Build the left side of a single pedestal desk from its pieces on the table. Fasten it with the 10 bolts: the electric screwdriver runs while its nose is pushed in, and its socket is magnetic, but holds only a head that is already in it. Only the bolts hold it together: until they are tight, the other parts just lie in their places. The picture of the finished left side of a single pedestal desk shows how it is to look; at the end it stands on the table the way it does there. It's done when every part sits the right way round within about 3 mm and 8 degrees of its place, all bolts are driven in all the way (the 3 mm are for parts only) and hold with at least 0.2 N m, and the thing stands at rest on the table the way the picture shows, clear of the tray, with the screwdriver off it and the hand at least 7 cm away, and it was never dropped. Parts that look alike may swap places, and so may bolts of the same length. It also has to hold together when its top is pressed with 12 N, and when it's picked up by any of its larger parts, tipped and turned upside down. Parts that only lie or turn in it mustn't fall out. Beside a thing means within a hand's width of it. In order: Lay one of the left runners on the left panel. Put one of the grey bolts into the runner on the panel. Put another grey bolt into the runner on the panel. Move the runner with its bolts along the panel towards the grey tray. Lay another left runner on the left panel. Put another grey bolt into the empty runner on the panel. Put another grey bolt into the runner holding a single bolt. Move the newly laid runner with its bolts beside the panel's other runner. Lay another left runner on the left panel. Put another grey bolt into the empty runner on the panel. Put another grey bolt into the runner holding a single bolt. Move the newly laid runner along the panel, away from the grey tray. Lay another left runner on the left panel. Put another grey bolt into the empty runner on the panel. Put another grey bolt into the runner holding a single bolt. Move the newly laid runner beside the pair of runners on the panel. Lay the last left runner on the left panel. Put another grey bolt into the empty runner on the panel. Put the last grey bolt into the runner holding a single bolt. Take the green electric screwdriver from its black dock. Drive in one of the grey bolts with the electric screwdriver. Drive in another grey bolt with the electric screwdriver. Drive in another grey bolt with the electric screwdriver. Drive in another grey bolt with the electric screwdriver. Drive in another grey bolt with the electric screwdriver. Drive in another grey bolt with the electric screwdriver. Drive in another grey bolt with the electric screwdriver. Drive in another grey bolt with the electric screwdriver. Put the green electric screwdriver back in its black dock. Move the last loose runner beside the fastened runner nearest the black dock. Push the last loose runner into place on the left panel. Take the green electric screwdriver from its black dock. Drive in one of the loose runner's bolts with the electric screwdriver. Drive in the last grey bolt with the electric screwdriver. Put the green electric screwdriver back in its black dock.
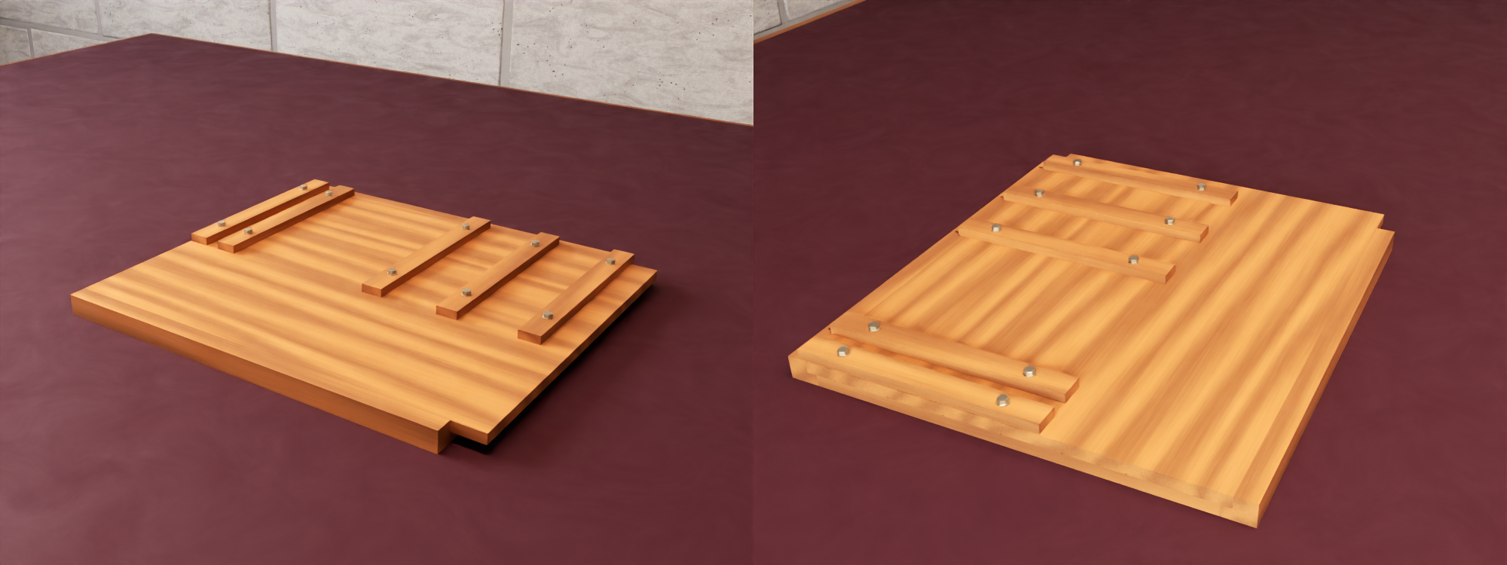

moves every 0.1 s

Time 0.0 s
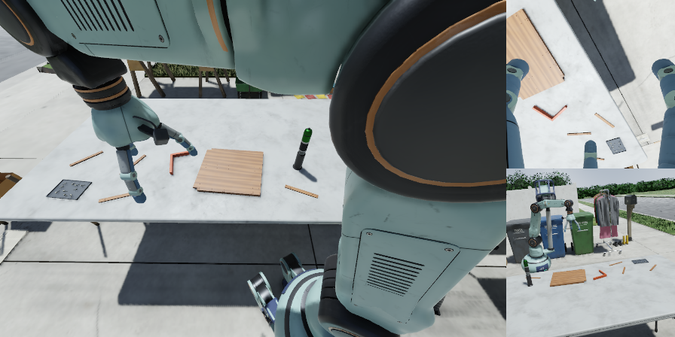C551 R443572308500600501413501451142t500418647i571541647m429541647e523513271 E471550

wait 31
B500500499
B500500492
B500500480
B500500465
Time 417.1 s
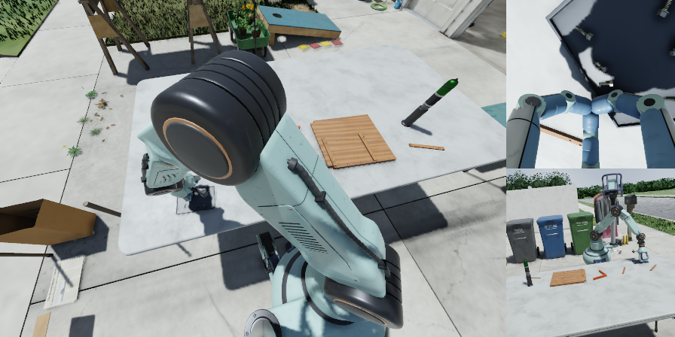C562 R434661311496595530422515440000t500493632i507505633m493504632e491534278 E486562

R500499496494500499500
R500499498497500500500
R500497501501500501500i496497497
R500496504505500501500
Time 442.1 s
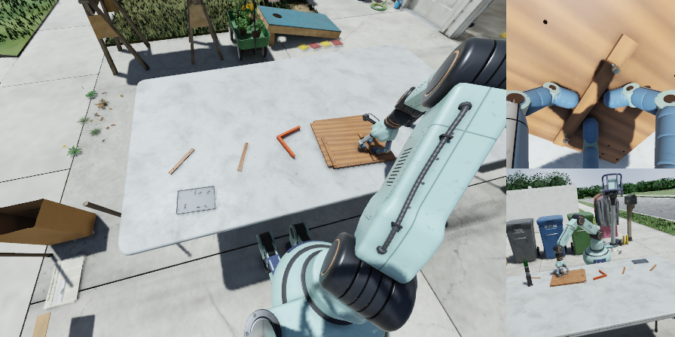C562 R629661360500600500599500516028t500479633i519511633m481511633e585544308 E486562

Rt500500499i497498498m503498498
Rt500499499i498499498m501499498
Rt500501499i497498498m503498498
R500501500t500501500m502499500
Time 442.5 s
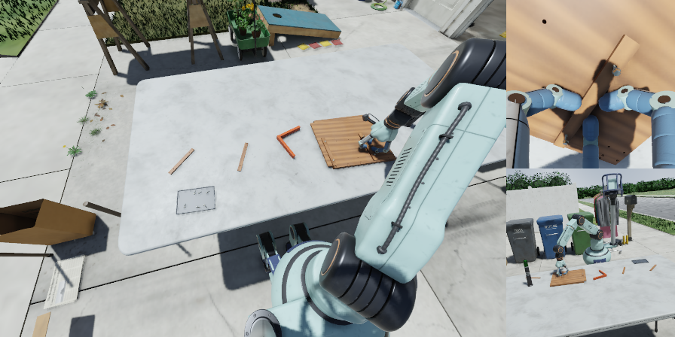C562 R628661360500600500599500516021t500481631i515509631m484509631e585544308 E486562

hold
Rt500501500i499499500m501499500
R500500500m501499500
hold
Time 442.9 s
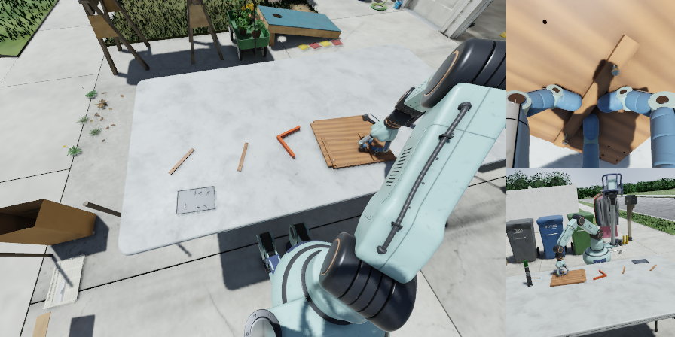C562 R628661360500600500599500516020t500481631i514509631m485509631e585544308 E486562

Rt500502500i499498500m502499500
R500500500
Ri498498500
Rt500503499i498498499m501498499
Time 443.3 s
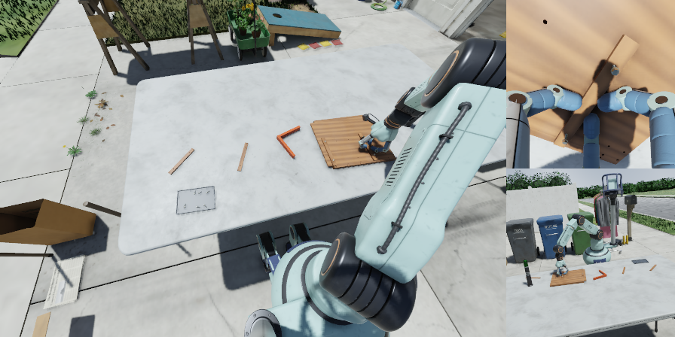C562 R628661360500600500599500516019t500481632i514509632m486509631e585544308 E486562

hold
hold
hold
hold
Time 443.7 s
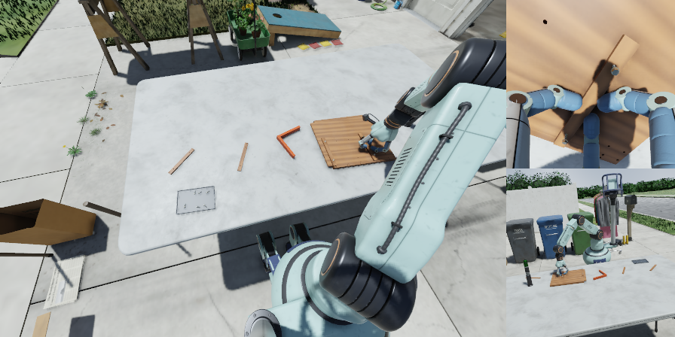C562 R628661360500600500599500516018t500481632i514509632m486509631e585544308 E486562

hold
hold
hold
R500500500
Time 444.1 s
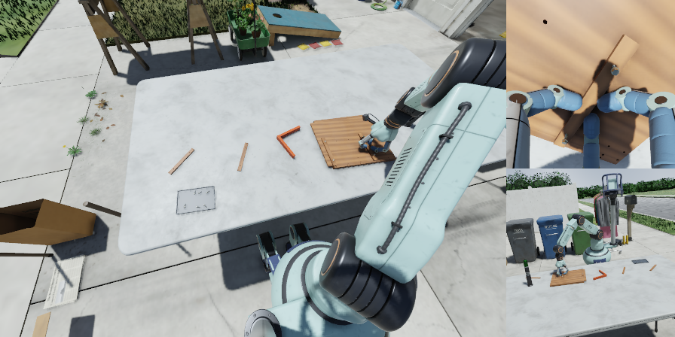C562 R628661360500600500599500516018t500481632i514509632m486509631e585544308 E486562

R500499500
hold
R501498500
R501498500i499497499
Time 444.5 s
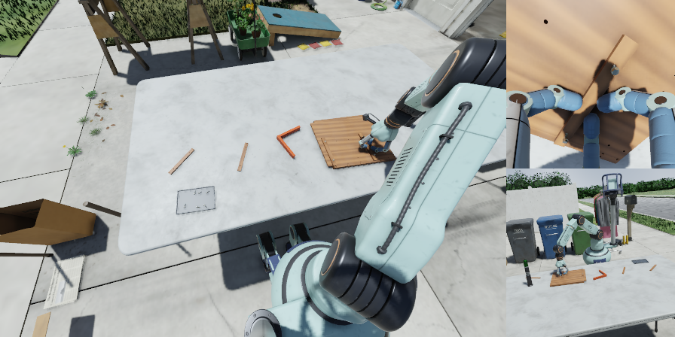C562 R629660360500600500599500516018t500481632i513509631m487509631e585544308 E486562

R500498500i499498499m501498499
R500497500
R500497500
R500496500t500502499
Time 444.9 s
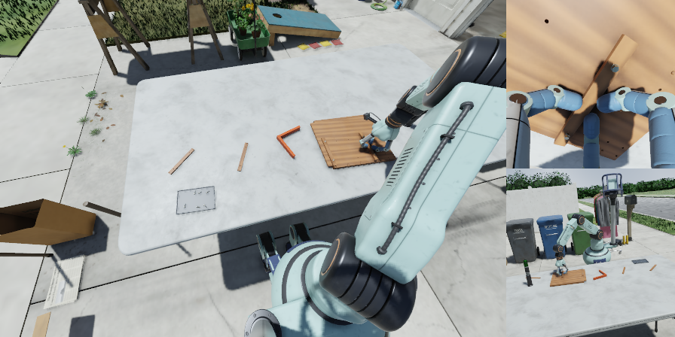C562 R629659360500600500599500516018t500481632i513509631m487509631e585544308 E486562

R500493500
R500490500
R500488500
R500489501
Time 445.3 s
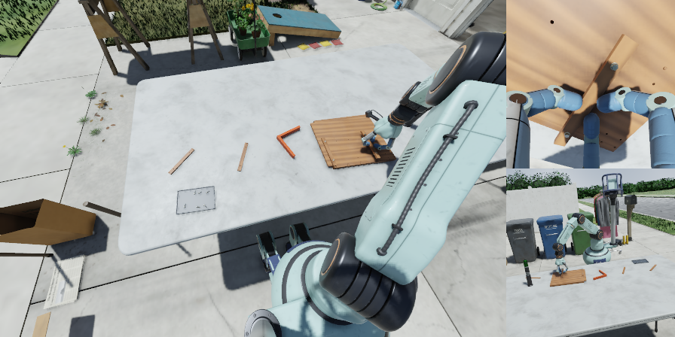C562 R629655360500600500599500516018t500481632i513509631m487509631e584541306 E486562

R500491501
R500495500
hold
hold
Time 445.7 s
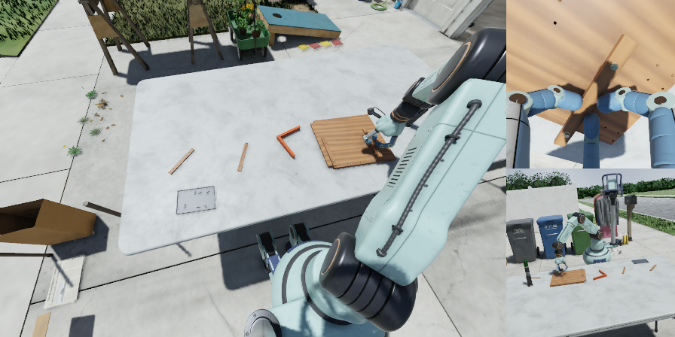C562 R629653360500600500599500516018t500481632i513509631m487509631e583540306 E486562

hold
hold
hold
hold
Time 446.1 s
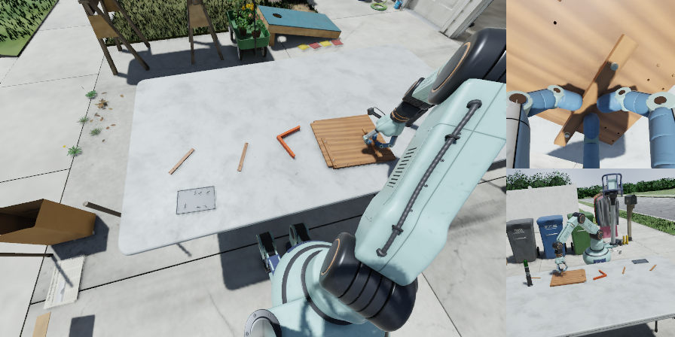C562 R629653360500600500599500516018t500481632i513509631m487509631e583540306 E486562

hold
hold
hold
hold
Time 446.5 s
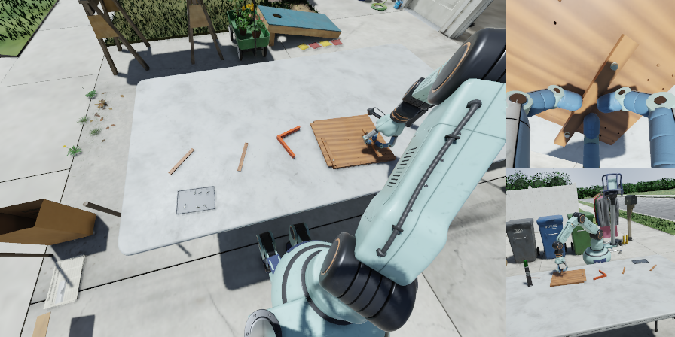C562 R629653360500600500599500516018t500481632i513509631m487509631e583540306 E486562

hold
hold
hold
hold
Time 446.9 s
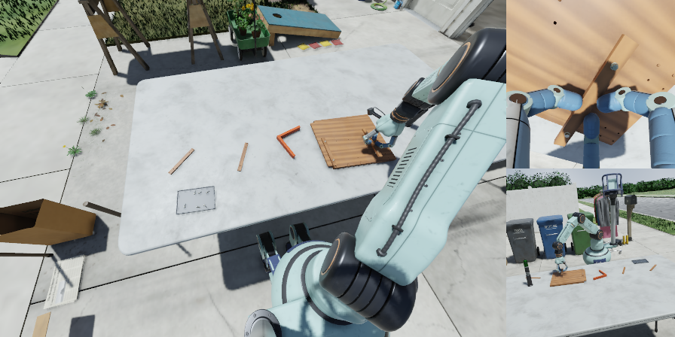C562 R629653360500600500599500516018t500481632i513509631m487509631e583540306 E486562

hold
hold
hold
hold
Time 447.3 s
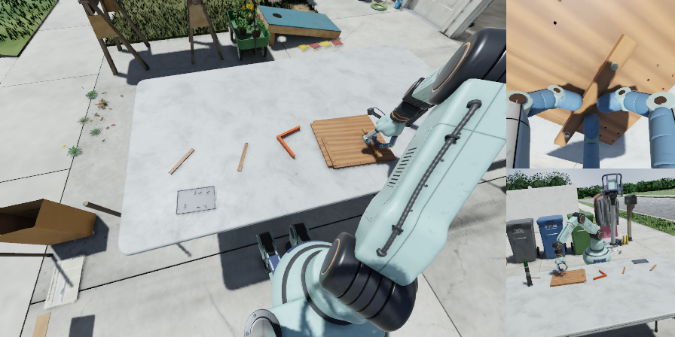C562 R629653360500600500599500516018t500481632i513509631m487509631e583540306 E486562

hold
hold
hold
hold
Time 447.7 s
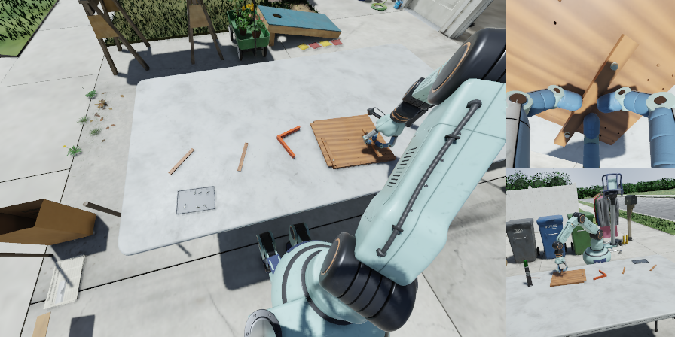C562 R629653360500600500599500516018t500481632i513509631m487509631e583540306 E486562

hold
hold
hold
hold
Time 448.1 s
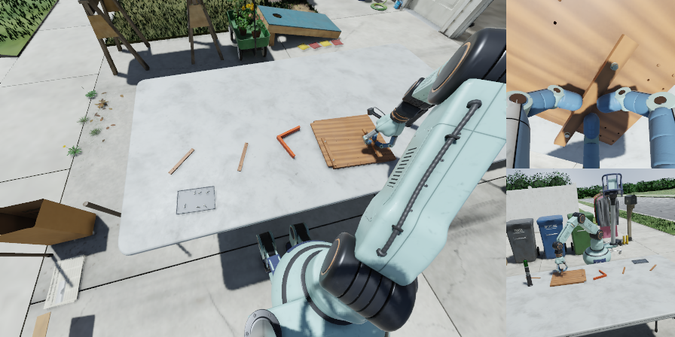C562 R629653360500600500599500516018t500481632i513509631m487509631e583540306 E486562

hold
hold
hold
hold
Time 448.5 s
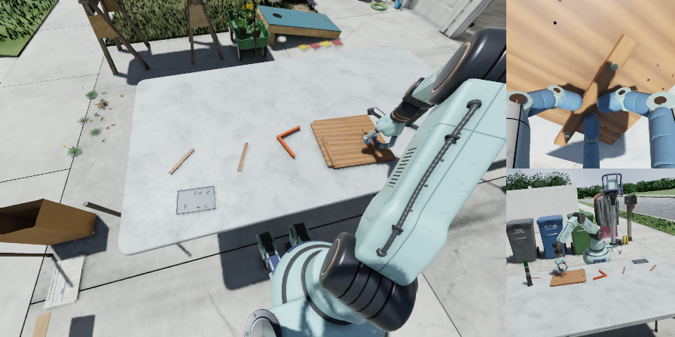C562 R629653360500600500599500516018t500481632i513509631m487509631e583540306 E486562

hold
hold
hold
hold
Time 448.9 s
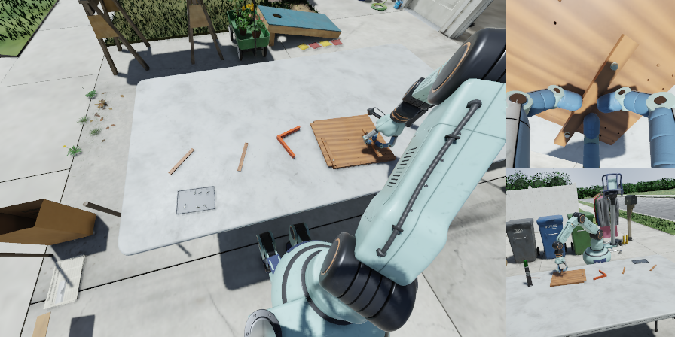C562 R629653360500600500599500516018t500481632i513509631m487509631e583540306 E486562

hold
hold
R498500500
R496500499
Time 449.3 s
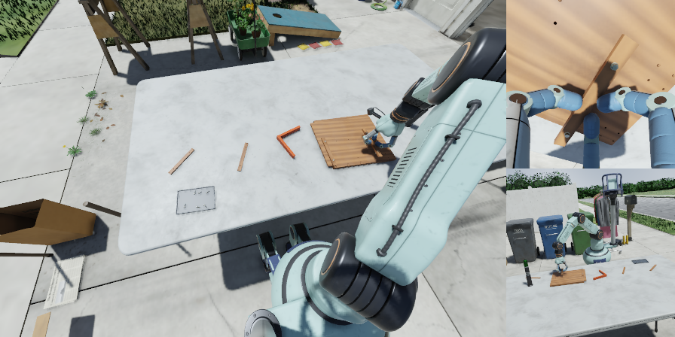C562 R628653360500600500599500516018t500481632i513509631m487509631e583540306 E486562

R494500499
R490500498500500499500
R486500497
R482500497501500498500
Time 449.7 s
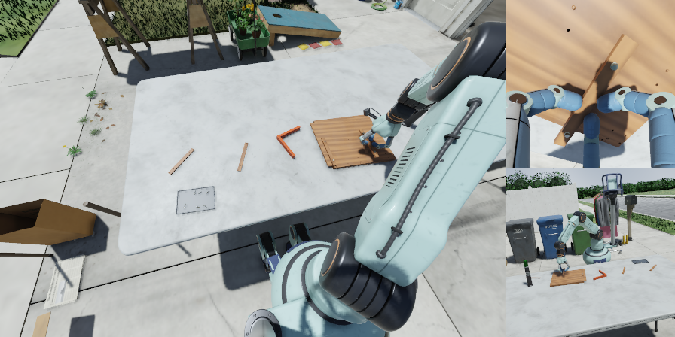C562 R624653360501600500599499516018t500481632i513509631m487509631e581538305 E486562

R479501496501500498500
R477500496500500498500
R476500496500500498500
R476500497500500498500
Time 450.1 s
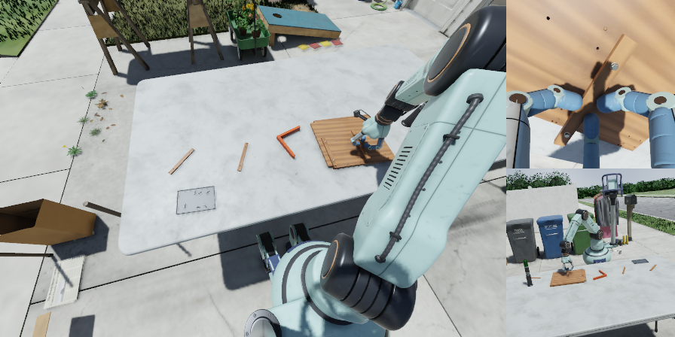C562 R614653358505600501599495516018t500481632i513509631m487509631e574533303 E486562

R476502496500500498500
R478503497501500498500
R481504497501500498500
R484505498
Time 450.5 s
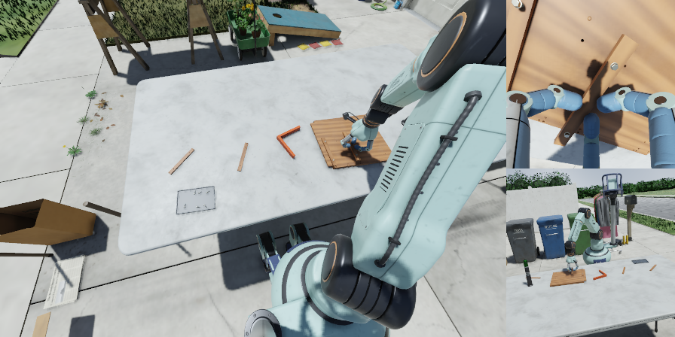C562 R605654357508600502598492516017t500481632i513509631m487509631e568530302 E486562

R488506498
R492506499500500499500
R495506499
R498505499
